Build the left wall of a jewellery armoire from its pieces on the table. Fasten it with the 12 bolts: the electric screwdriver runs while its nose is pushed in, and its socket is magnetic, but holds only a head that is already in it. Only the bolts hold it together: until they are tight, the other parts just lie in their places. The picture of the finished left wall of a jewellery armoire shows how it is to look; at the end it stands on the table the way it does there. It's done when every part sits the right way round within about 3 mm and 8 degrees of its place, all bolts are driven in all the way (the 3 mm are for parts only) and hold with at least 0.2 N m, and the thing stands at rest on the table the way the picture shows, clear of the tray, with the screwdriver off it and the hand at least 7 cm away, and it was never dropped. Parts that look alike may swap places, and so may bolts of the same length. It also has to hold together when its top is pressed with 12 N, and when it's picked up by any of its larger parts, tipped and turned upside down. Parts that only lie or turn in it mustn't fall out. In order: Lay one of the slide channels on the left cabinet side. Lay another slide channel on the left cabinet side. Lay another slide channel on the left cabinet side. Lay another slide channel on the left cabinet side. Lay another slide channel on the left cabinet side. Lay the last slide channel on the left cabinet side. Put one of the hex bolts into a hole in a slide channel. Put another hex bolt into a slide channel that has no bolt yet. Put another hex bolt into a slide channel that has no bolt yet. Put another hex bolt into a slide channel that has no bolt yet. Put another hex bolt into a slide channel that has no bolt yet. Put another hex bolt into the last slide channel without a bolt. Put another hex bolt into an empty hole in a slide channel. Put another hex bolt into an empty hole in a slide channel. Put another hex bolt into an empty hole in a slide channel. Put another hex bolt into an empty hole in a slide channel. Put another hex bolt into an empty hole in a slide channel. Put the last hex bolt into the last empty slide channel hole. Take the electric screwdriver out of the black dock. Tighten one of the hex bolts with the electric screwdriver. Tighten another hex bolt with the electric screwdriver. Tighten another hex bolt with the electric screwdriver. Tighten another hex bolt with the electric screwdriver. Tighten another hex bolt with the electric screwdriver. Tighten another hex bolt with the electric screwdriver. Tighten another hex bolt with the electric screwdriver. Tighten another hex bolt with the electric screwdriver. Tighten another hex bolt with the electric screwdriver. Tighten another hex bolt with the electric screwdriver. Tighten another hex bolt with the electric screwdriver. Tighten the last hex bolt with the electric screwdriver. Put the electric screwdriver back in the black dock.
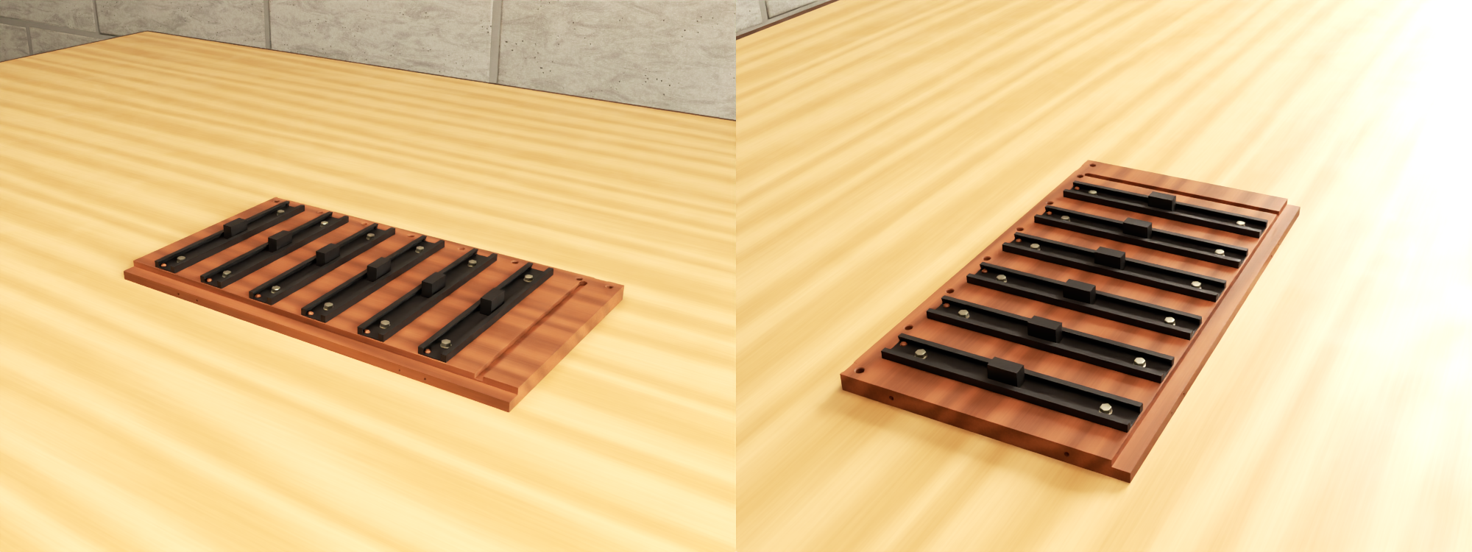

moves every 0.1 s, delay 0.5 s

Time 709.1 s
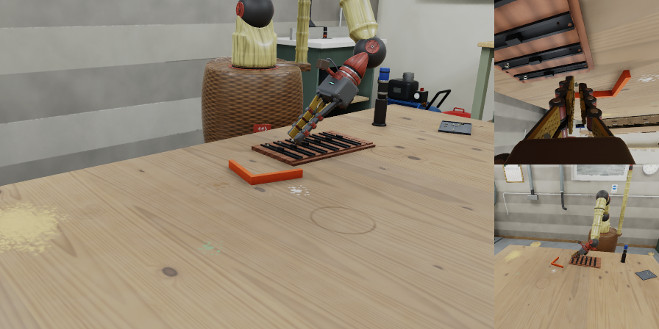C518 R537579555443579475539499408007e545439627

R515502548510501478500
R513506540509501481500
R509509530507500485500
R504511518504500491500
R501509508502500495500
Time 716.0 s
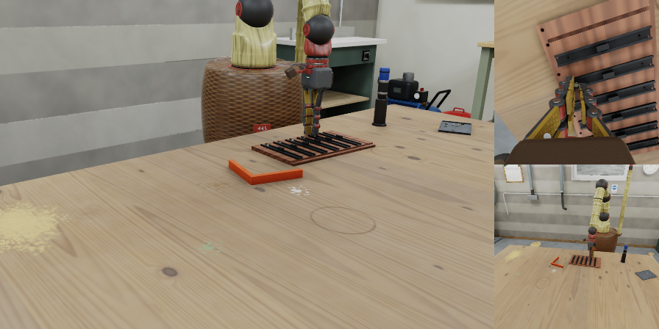C518 R550586596501600500539500408007e530423639

R500499501
R500499500
R499499499
hold
R498499501
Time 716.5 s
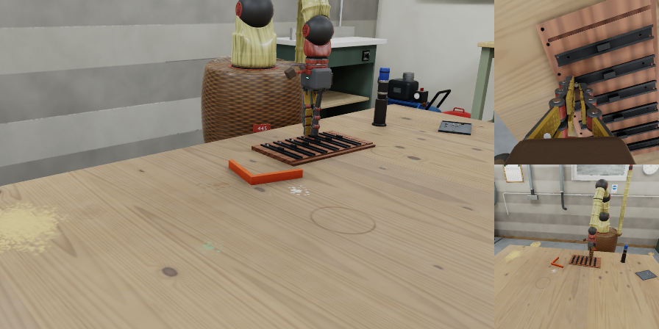C518 R549587597501600500539500408007e530423639

hold
hold
hold
R499499501
hold
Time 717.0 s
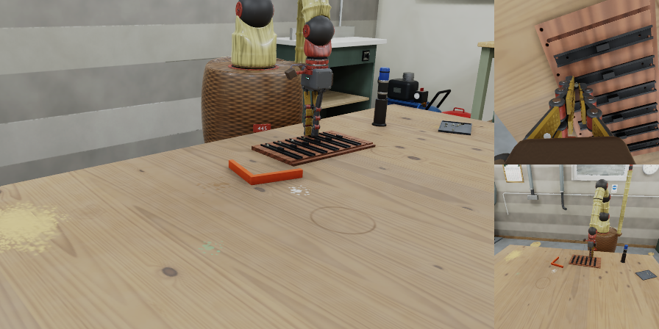C518 R550587596501600500539500408007e530423638

R499500501
hold
hold
hold
hold
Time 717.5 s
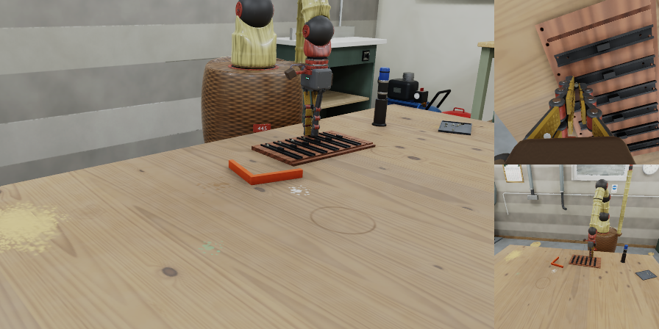C518 R549587596501600500539500408007e530423638

hold
hold
hold
hold
hold
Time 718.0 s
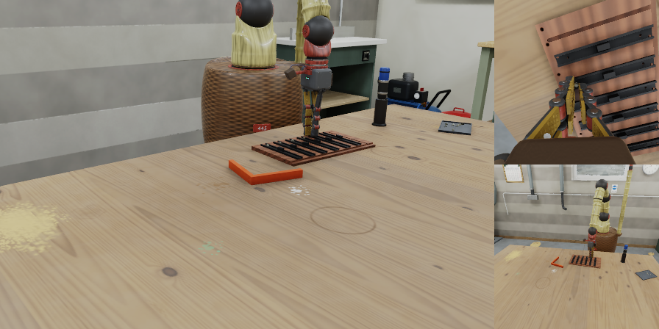C518 R549587597501600500539500408007e530423638

hold
hold
hold
hold
hold
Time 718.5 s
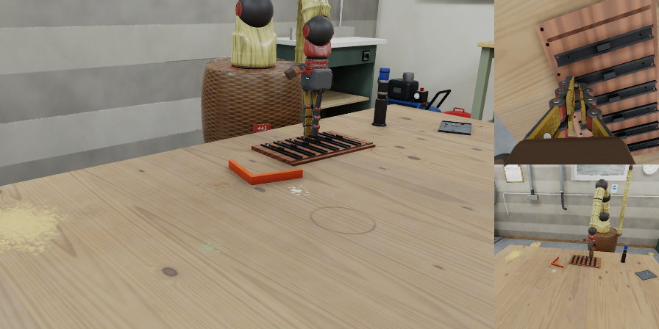C518 R549587597501600500539500408007e530423638

hold
hold
hold
hold
hold
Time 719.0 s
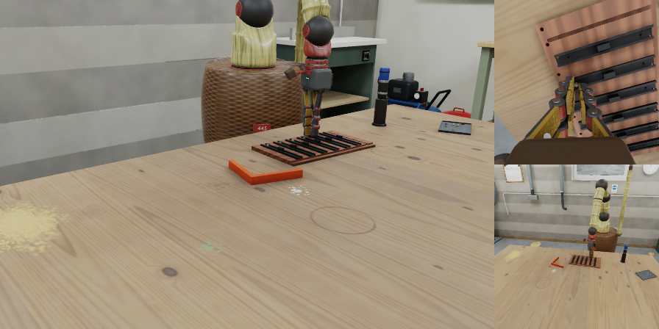C518 R549587597501600500539500408007e530423638

hold
hold
hold
hold
hold
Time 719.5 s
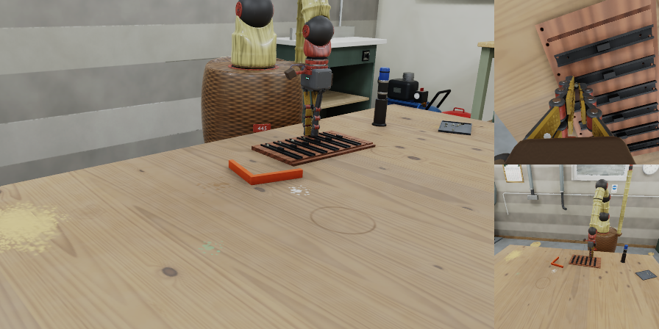C518 R549587597501600500539500408007e530423638

hold
hold
hold
hold
hold
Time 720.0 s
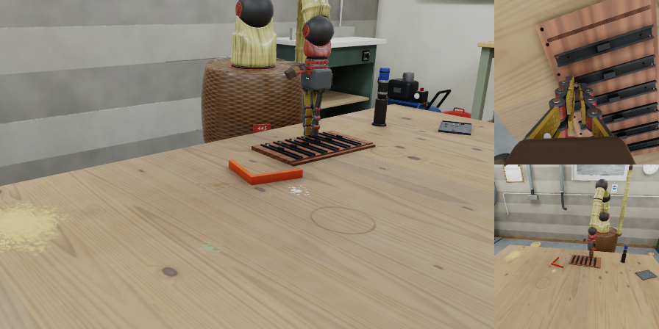C518 R549587597501600500539500408007e530423638

hold
hold
hold
hold
hold
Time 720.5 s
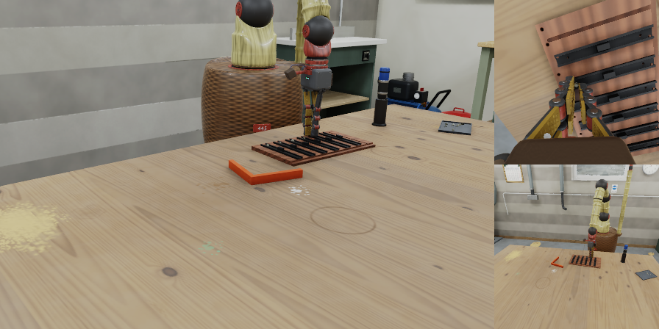C518 R549587597501600500539500408007e530423638

hold
hold
hold
hold
hold
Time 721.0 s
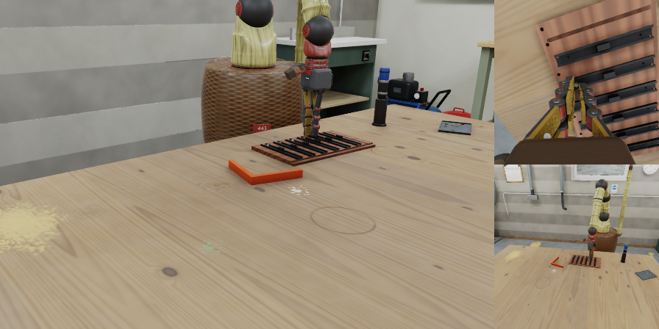C518 R549587597501600500539500408007e530423638

hold
hold
hold
hold
hold
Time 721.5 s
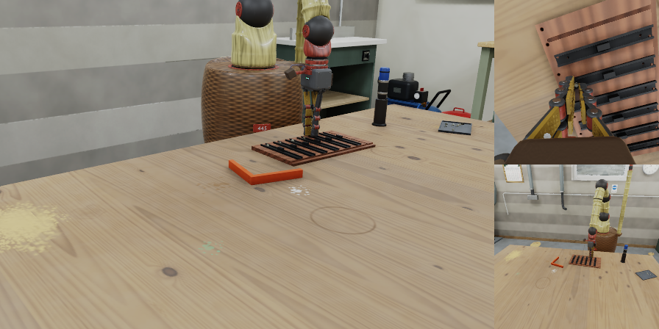C518 R549587597501600500539500408007e530423638

R499500501500500500505
hold
hold
hold
R499500501500500500505
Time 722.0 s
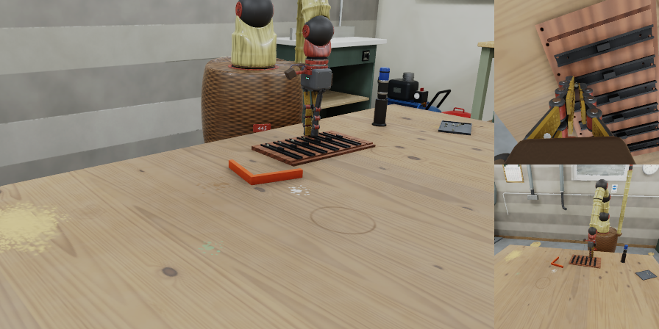C518 R549587597501600500539500408007e530423638

R499499501500500500497
R499498501
R499496501
R500492501500500500507
R501486500500501500500
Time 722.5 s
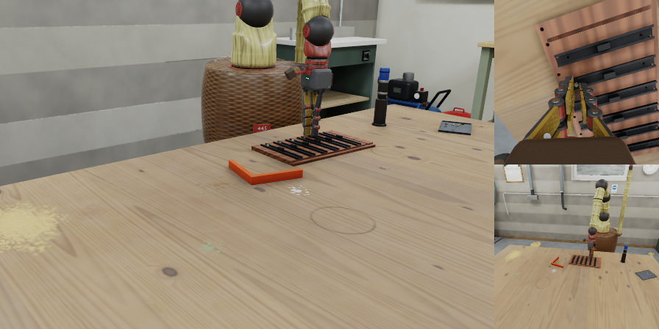C518 R549587596501600500539500408011e530423638

R507482500500505500509
R516481500500510500500
R527485501500516500500
R537491500500522500500
R544496501500527499500
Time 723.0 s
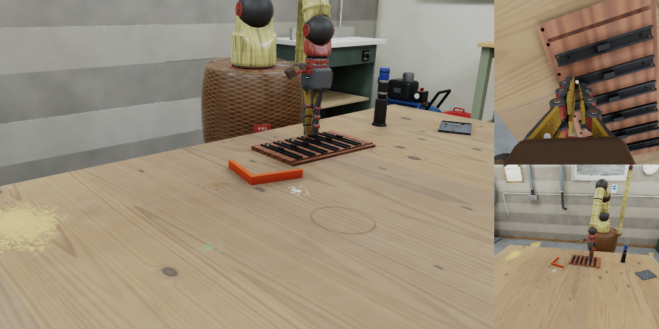C518 R550585597501600501539500408006e530422640

R547499502500529499500
R547500502500530499500
R548500502500530499500
R549499503500530499500
R549499505500531499500
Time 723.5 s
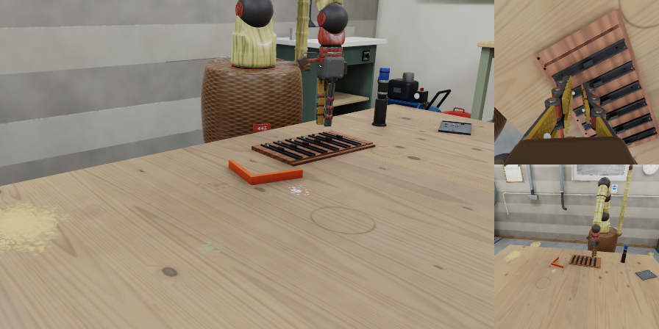C518 R563579596501600500511500401015e536420644

R548500507500532499500
R549500509500532499500
R549500511500533499500
R548500515500533499500
R547500518500533498500
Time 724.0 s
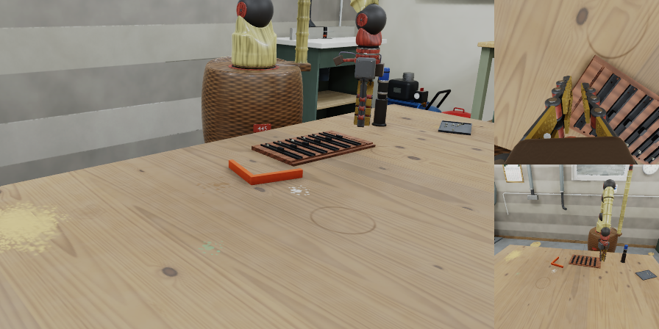C518 R589579598501600499457500410015e550425645

R547500520500533498500
R546500522500533499500
R545499523500532499500
R544499523500531499500
R541499524500531499500
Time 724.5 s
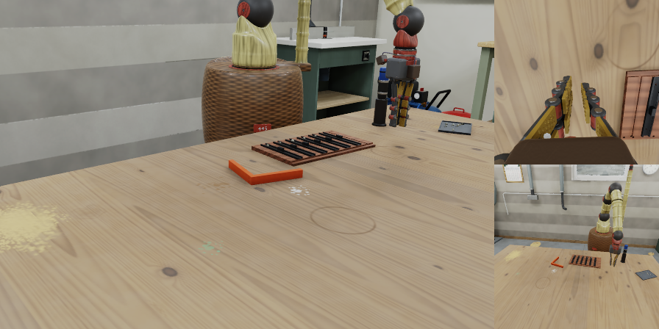C518 R615580604500600499413500450015e564431648

R540501525500530499500
R540500526500530499500
R539500526500529499500
R536501525500527499500
R530503521500523499500
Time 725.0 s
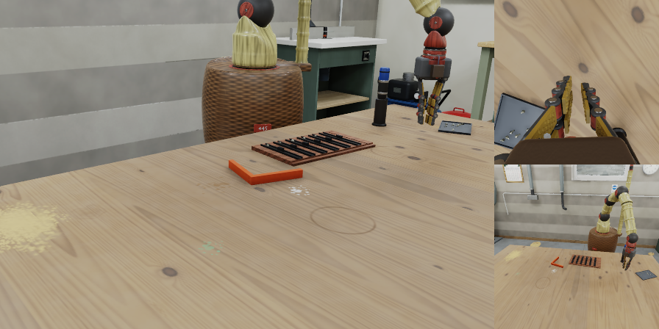C518 R639581617500600499400500507015e577437655

R522505515500517498500
R513507510500511499500
R505505504500505499500
R501503501
hold
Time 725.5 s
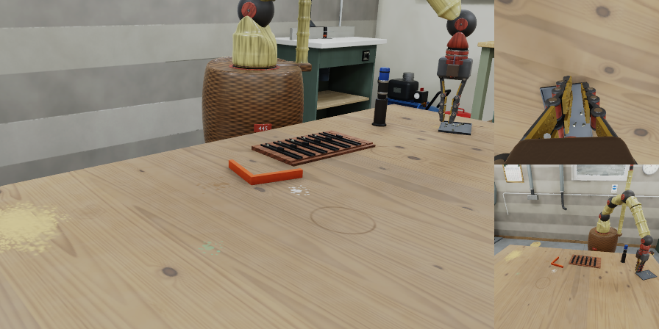C518 R660582631499600499417500556015e588445661

hold
hold
hold
hold
hold
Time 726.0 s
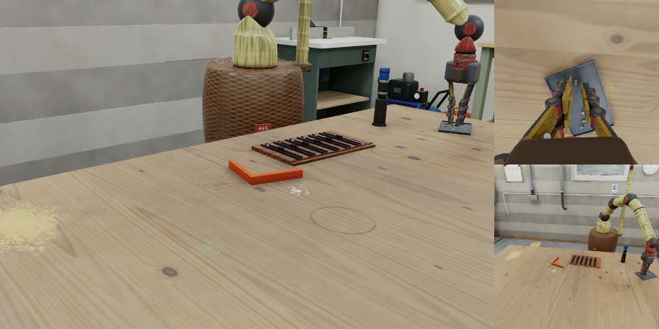C518 R665586634500600499426501567015e590448662

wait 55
R499499501500500500496
R499501500
R499504500
R498506500500500500506
R498506500
R498505500
R499503500
R499501501
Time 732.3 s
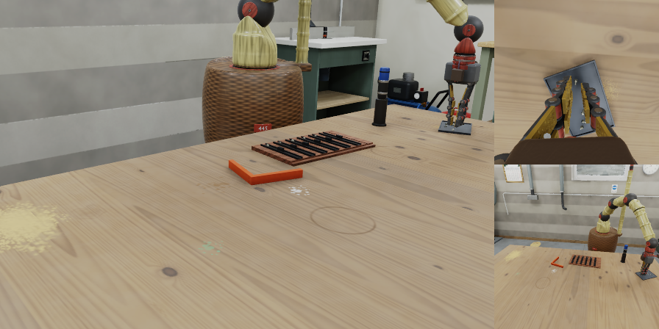C518 R665587634500600499426501567015e591449662

R499500501
R499499501
hold
hold
hold
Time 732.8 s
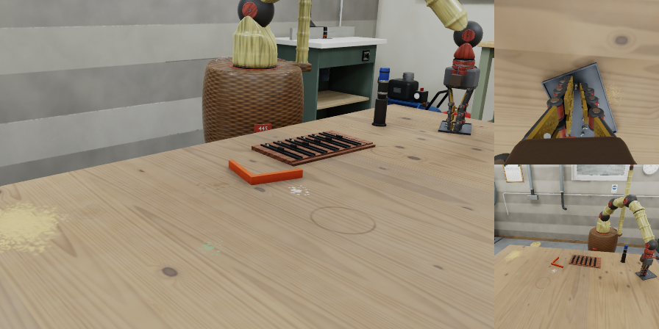C518 R665590633500600499426500567011e592451661

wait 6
R499499501500500499496
hold
R499499501500500500496
hold
hold
hold
hold
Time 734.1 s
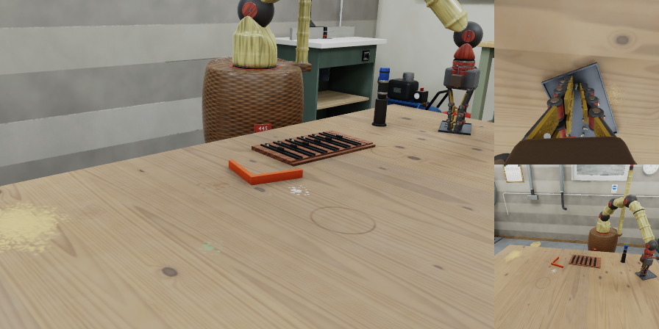C518 R665590633501600499426501567011e591451661

hold
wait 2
R499497501
R499495500
R499491500
R498484500500499500500
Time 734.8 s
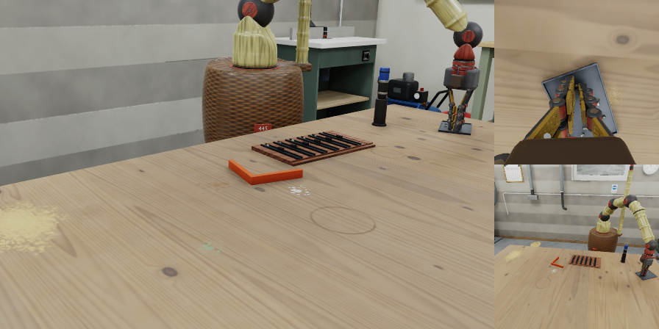C518 R665591634500600499426501567007e592451661

R494480497500497500500
R488478491500494500500
R479482484500489500500
R470488478500484500500
R463494473500480500500
R460495469500478500500
